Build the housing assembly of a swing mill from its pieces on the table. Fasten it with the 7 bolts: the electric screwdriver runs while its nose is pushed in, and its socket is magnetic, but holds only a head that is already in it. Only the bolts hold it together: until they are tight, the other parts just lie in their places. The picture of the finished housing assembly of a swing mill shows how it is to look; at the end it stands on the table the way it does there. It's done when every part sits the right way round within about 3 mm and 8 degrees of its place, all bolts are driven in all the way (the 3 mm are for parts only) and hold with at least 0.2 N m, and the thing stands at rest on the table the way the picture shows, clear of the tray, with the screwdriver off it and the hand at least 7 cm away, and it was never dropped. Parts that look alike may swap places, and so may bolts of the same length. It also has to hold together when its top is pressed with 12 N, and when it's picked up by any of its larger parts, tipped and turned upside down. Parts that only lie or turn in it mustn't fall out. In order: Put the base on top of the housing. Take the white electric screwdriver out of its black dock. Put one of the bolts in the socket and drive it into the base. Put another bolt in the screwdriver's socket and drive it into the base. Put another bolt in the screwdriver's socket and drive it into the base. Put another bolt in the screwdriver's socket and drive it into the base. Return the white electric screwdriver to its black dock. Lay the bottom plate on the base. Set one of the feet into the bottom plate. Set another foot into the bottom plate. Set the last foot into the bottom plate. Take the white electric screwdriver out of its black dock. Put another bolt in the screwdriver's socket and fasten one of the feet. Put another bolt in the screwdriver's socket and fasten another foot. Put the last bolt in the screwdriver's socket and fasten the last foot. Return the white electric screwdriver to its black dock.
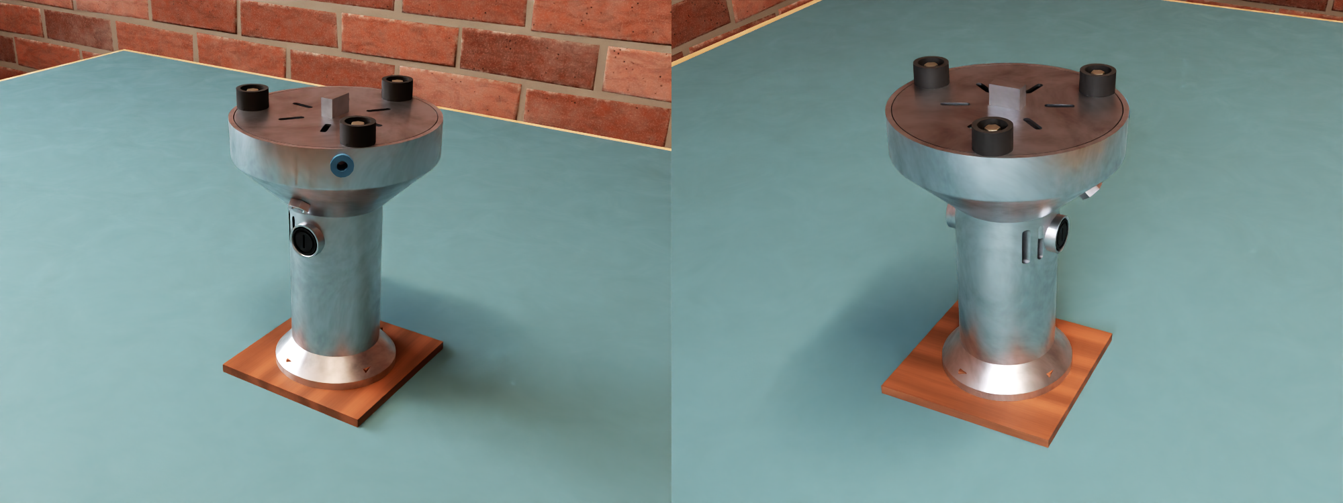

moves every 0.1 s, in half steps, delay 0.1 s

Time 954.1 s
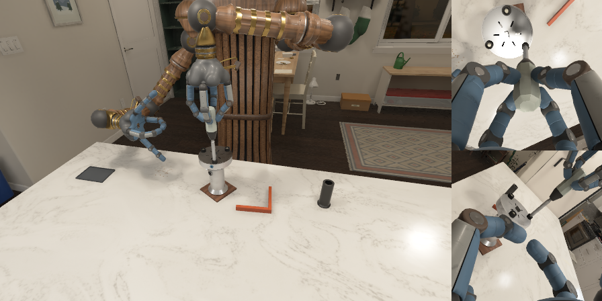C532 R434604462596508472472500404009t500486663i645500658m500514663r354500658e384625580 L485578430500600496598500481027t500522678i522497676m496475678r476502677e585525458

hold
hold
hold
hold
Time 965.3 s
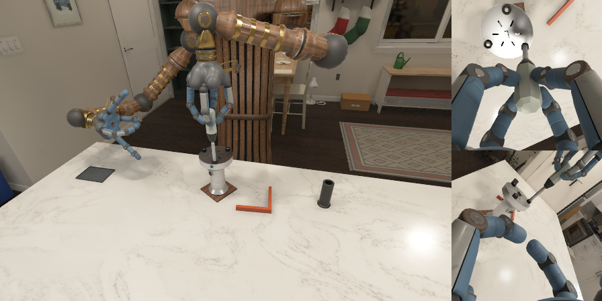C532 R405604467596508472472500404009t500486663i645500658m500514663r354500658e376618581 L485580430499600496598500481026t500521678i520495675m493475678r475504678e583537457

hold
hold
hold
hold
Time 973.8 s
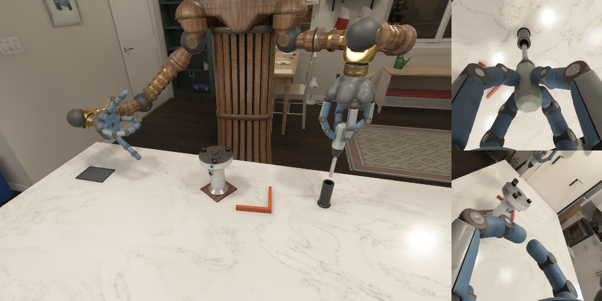C532 R405604467596508472472500404009t500486663i645500658m500514663r354500658e376618582 L587592418499600496598500481027t500522678i520495676m493475678r475504678e660539495

L501556506496500499500t501477486
L501570506t501477486e502538504
L498576506t501477486
L498574506t501477486r534497479
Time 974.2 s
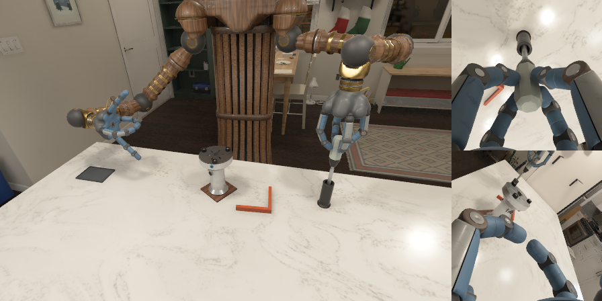C532 R405604467596508472472500404009t500486663i645500658m500514663r354500658e376618582 L587602418499600494598500481027t500522678i520495676m493475678r475504678e661546496

L499568504t501477486e497538501
L501552503t501477486
L499532502t501477486
L500518500t501477486
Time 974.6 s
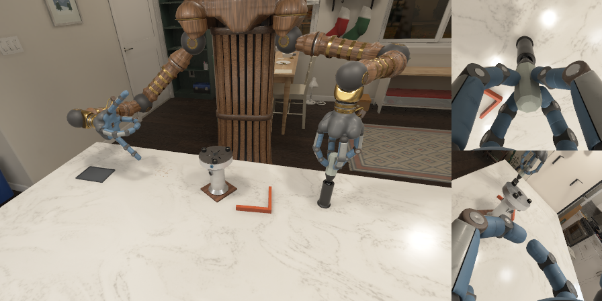C532 R405604467596508472472500404009t500486663i645500658m500514663r354500658e375619582 L587620419499600494598500481027t500522678i520495676m493475678r475504678e661554497

L500514500t501477486
Lt501477486
L501500503t501477486m504532480
Lt501477486
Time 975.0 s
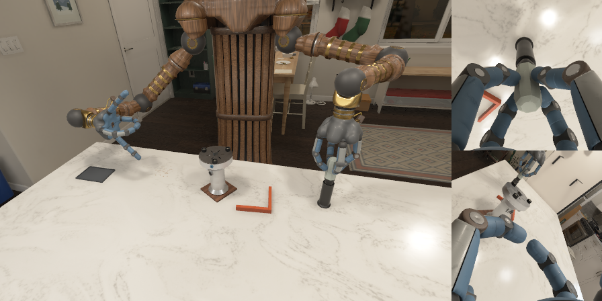C532 R405604467596508472472500404009t500486663i645500658m500514663r354500658e375619582 L587623418499600494598500481027t500522678i520495676m493475678r475504678e660556497

Lt501477486
Lt501477486
Lt501477486i473503483
Lt501477486
Lt501477486
Lt501477486
Lt501477486
L502502501t501479487i475502484m504530482r531498481
Lt500490495i488501494m502514493r515499493
Lt500501500i500500501m500500501r500500501
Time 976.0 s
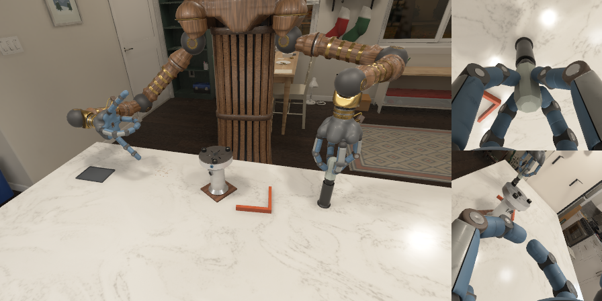C532 R405604467596508472472500404009t500486663i645500658m500514663r354500658e375619582 L587623418499600494598500481028t500522678i521495676m493475678r474504679e660556497

Lt500501500i501500500m500499500r499500500
Lt500502500i502500500m500499500r499500500
Lt500502499i502500499m500498499r499500499
Lt500503499i504500499m500497499r497500499
Lt500511500i513503501m504490500r490498499
Lt500515501i518504503m506486501r485497500
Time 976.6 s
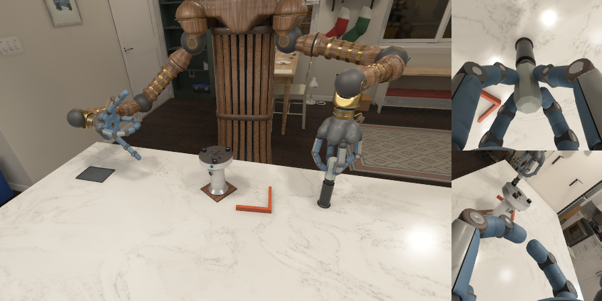C532 R405604467596508472472500404009t500486663i645500658m500514663r354500658e375619582 L587624418499600494598500481034t500526678i524495676m493472678r472504679e660557497

Li514504503m506489501r490497501
Lr495498501
hold
Li501501500m501500500r500499500
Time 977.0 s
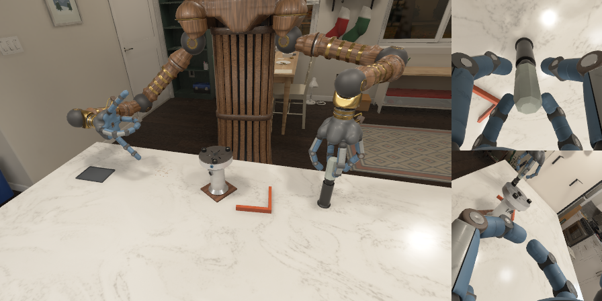C532 R405604467596508472472500404009t500486663i645500658m500514663r354500658e375619582 L587624418499600494598500481062t500540679i540499679m499459679r459501679e660557497

L501490503
L501478503
L500458500e497474493
L499440502
